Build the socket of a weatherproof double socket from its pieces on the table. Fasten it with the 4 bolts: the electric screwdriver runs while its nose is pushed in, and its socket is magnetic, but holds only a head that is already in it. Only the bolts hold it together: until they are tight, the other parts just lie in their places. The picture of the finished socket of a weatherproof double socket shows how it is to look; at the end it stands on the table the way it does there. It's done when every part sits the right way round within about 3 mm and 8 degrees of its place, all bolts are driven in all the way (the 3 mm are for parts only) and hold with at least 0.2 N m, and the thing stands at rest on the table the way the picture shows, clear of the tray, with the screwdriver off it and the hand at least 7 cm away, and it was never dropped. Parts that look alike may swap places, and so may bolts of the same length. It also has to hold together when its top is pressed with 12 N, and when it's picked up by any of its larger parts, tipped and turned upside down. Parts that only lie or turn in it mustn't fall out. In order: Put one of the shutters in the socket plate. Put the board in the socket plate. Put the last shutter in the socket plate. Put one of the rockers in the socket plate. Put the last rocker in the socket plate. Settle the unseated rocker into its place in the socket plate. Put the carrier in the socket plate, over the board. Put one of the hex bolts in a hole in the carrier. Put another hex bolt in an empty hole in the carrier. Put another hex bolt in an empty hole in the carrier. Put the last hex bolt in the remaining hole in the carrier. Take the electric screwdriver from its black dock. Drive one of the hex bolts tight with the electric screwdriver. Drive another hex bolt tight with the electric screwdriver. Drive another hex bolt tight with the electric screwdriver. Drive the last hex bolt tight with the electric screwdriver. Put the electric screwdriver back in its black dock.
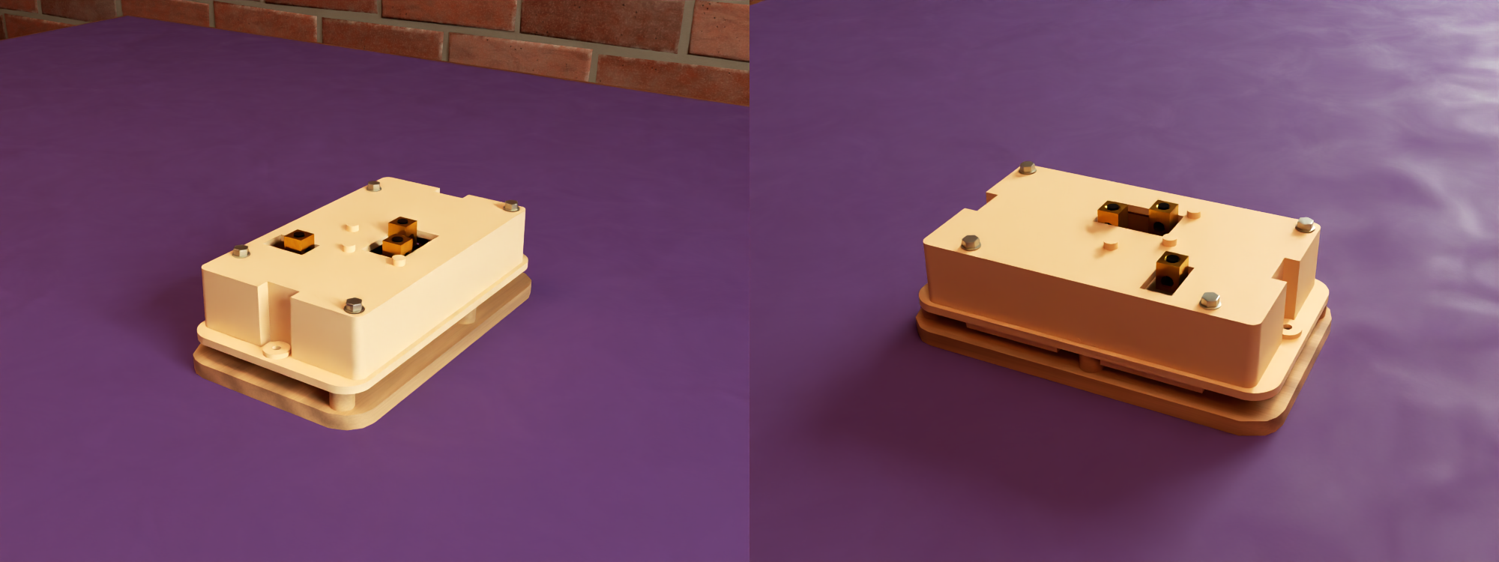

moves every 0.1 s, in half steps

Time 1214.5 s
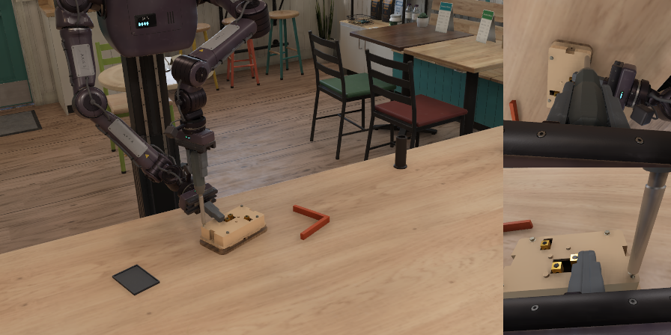C524 R465708634566532432429500430000e370629681 L452669630501600500425501566031e495575683

hold
hold
L496512503
hold
hold
L498514504
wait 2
L496512503
R496514503
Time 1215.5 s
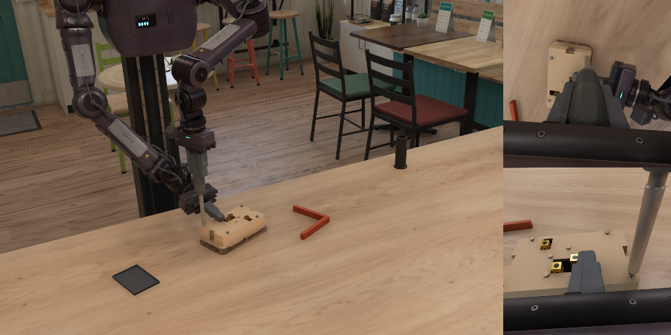C524 R465708634566532432429500430000e370629681 L452669630501600499425501566031e495575683

hold
hold
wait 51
R495512504
hold
hold
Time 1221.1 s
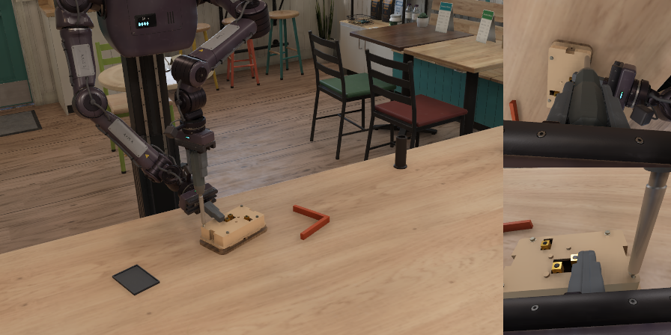C524 R465708634566532432429500430000e370629681 L451669630501600500425501566031e495575683

hold
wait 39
L498512504500500504500
L501512503
R496514503 L501512503500500504500
L501512503499500506500
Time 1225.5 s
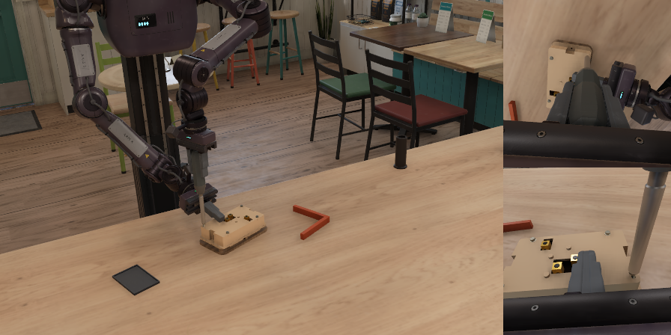C524 R465708634566532432429500430000e370629681 L452669630499600500425500566031e495575683

L503510504
L501512503499502506500
R494512503 L503508504
L501506503500500504500
L501510503
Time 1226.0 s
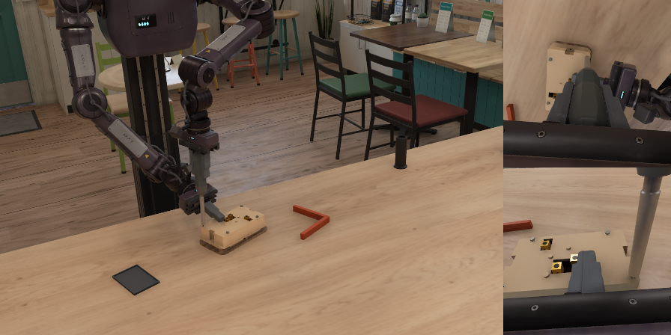C524 R465708634566532432429500430000e370629681 L453670630496600499425497566031e498576684

R495512504 L501510503500500504500
L503508504500500504500
L503508504500500504500
L503510504500500504500
hold
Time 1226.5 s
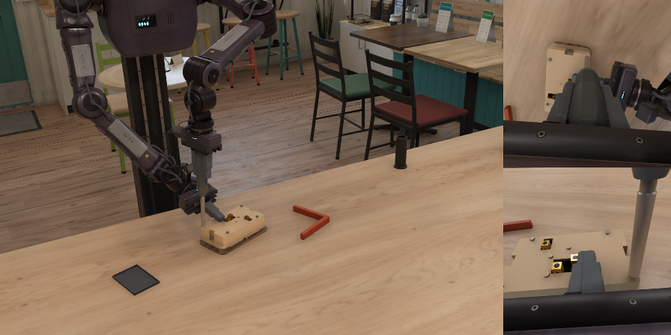C524 R465708634566532432429500430000e370629681 L454671630493600499425495566031e499576685

R496514503 L501510503
L501510503501500503500
hold
L498510504
hold
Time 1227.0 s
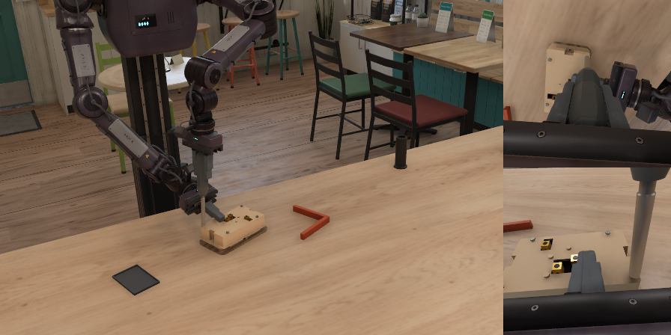C524 R465708634566532432429500430000e370629681 L454671630493600499425495566031e500576686

L498510504
hold
L498512504
hold
L496510503500500500500
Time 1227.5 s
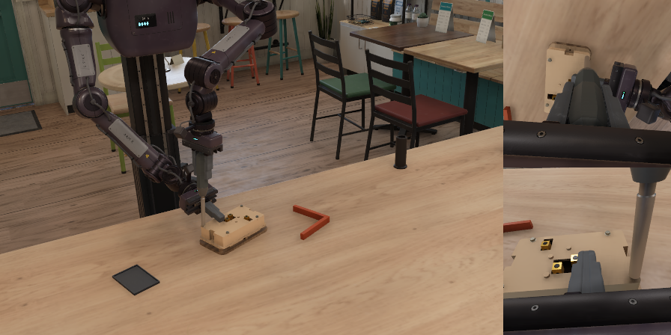C524 R465708634566532432429500430000e370629681 L454671630493600499425495566031e500576686

L495510504
L494510503500500500500
L494510503500500500500
L495510502500500500500
R494512503 L495510502500502500500
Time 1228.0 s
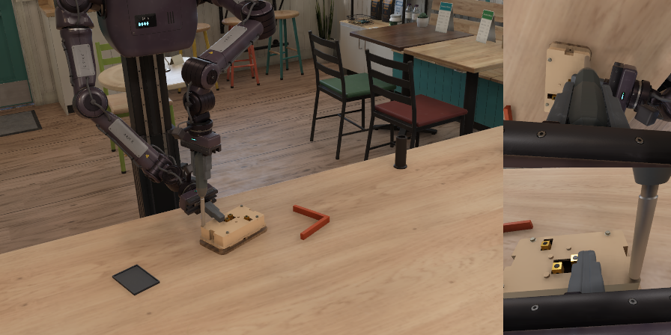C524 R465708634566532432429500430000e370629681 L453671630495600500425496566031e499576685

hold
L494508503500500500500
L494510503
L494510503500500500500
L494510503500500500500
